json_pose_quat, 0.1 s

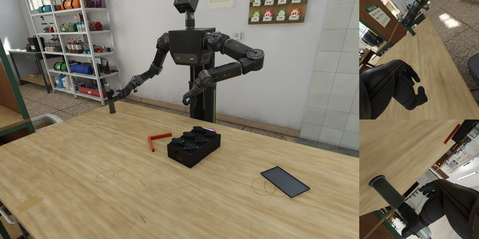R 467 -352 129, 81 -57 -14, 54 82 -21, 81, tips 13 -11 103, 18 89 104, 3 90 105, -10 90 102, -23 88 86. L 394 205 117, 0 0 -100, -35 94 0, 5, tips 15 -27 90, 15 -52 92, 6 -37 62, -8 -34 55, -18 -33 50. Base. Camera 1373 861 577, -73 -55 -42, -58 81 -5
{"right": {"position": [0.467, -0.352, 0.129], "rotation": [0.600, 0.150, 0.741, -0.262], "gripper": 0.081, "thumb": [0.013, -0.011, 0.103], "index": [0.018, 0.089, 0.104], "middle": [0.003, 0.090, 0.105], "ring": [-0.010, 0.090, 0.102], "little": [-0.023, 0.088, 0.086]}, "left": {"position": [0.394, 0.205, 0.117], "rotation": [0.001, 0.180, -0.984, 0.000], "gripper": 0.005, "thumb": [0.015, -0.027, 0.090], "index": [0.015, -0.052, 0.092], "middle": [0.006, -0.037, 0.062], "ring": [-0.008, -0.034, 0.055], "little": [-0.018, -0.033, 0.050]}, "base": [0.000, 0.000, 0.000]}

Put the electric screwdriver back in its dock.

{"done": true}
